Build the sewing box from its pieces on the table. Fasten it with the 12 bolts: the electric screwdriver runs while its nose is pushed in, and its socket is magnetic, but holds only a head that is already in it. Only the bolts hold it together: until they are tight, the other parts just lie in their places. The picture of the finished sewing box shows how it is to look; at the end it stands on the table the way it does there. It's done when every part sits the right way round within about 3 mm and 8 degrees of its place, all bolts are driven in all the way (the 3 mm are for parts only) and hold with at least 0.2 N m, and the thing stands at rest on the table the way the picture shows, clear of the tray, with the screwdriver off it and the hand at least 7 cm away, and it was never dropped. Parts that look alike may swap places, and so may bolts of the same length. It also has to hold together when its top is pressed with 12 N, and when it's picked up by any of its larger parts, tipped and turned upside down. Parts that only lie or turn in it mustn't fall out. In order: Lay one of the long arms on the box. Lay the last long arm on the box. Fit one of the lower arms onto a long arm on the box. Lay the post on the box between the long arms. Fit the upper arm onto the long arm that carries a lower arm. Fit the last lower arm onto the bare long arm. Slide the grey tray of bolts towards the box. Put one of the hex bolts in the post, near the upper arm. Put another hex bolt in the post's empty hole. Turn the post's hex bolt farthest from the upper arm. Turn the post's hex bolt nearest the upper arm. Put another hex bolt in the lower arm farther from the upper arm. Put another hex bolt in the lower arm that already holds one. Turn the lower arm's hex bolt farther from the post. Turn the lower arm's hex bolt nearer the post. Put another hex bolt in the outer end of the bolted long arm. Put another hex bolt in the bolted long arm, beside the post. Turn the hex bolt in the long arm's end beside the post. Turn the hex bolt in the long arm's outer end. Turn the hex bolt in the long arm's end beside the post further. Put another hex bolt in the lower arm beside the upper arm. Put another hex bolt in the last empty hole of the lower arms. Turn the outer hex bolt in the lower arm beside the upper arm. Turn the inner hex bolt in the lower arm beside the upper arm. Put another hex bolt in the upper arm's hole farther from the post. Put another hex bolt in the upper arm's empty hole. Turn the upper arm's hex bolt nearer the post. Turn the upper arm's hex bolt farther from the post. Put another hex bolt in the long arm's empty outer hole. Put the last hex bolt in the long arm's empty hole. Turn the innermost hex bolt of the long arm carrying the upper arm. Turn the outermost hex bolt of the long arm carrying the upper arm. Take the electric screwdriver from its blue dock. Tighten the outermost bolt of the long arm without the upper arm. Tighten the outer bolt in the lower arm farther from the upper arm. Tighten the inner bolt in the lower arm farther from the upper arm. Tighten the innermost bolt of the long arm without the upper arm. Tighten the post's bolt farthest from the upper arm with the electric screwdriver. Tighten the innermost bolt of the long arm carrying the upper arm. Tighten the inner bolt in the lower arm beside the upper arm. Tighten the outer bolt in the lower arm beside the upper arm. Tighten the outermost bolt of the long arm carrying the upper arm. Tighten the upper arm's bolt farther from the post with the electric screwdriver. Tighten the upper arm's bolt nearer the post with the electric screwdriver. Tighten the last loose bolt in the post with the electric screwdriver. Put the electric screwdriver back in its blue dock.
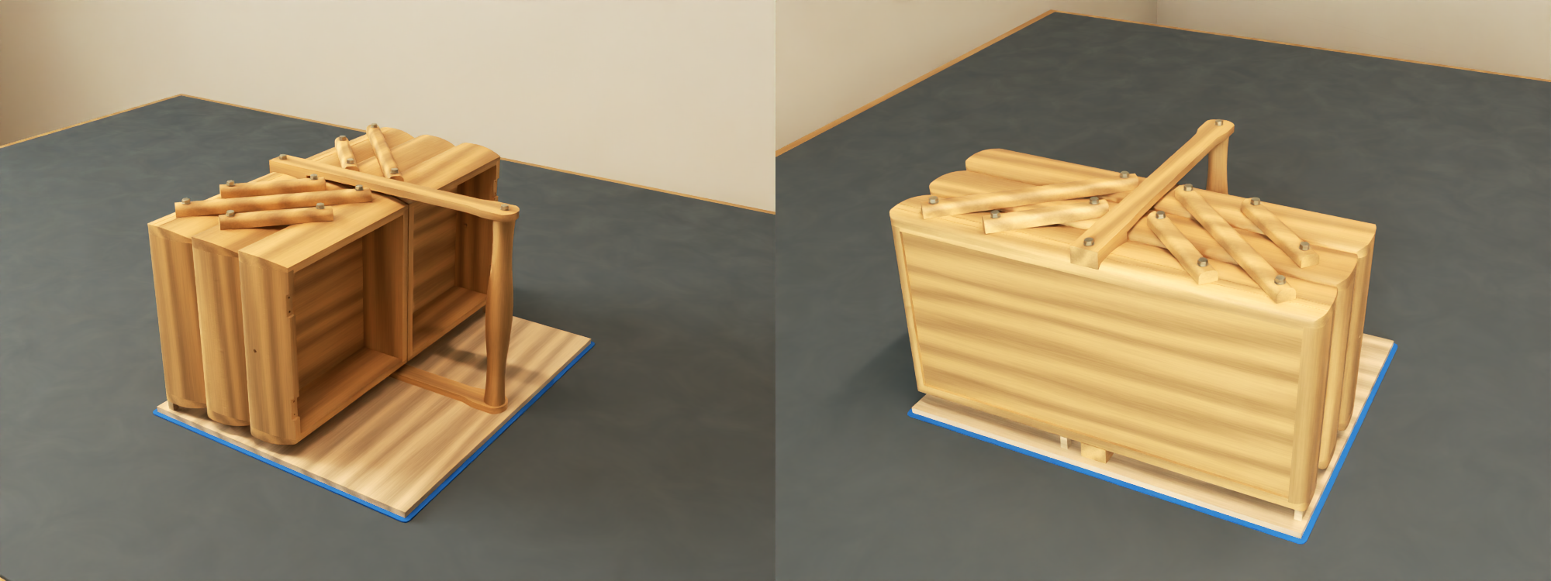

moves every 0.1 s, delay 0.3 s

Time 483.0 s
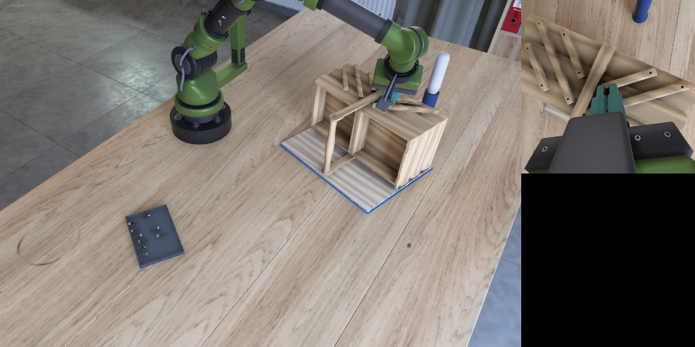C544 R577649471513586549596502471012e500579473

hold
hold
hold
hold
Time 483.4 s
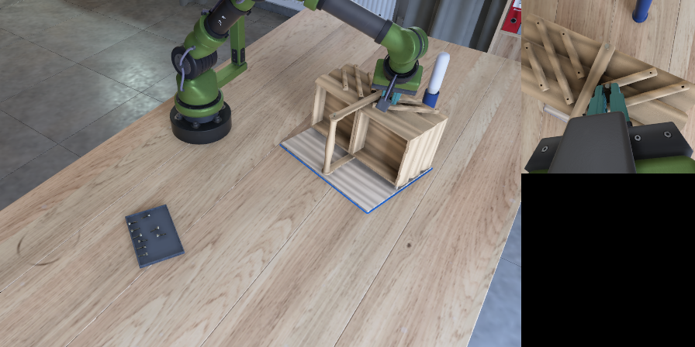C544 R577649471513586549596502471011e500579473

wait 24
R500498500
R500494499
R499487498
R498479497
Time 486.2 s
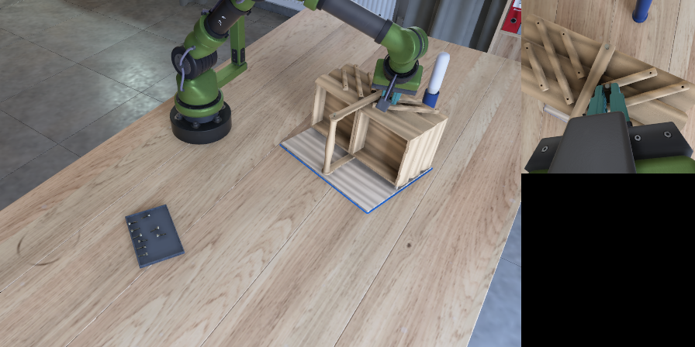C544 R577649471513586549596502471011e500579473

R493478491498501500507
R484484477494503501500
R476492464491505503515
R473498458490506504500
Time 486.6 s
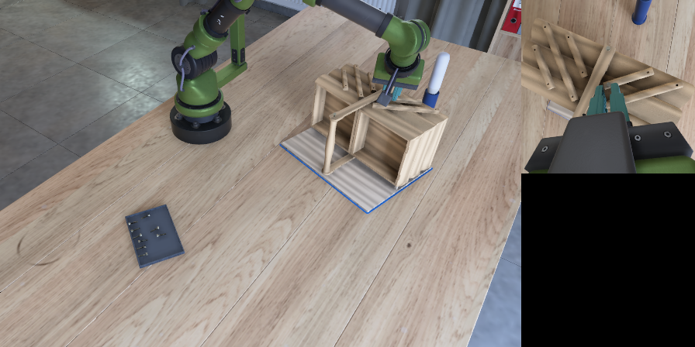C544 R576643470513586549596502471011e499578473

R471502457490507504508
R469505457489507504500
R468507460489507504500
R467510461489507505500
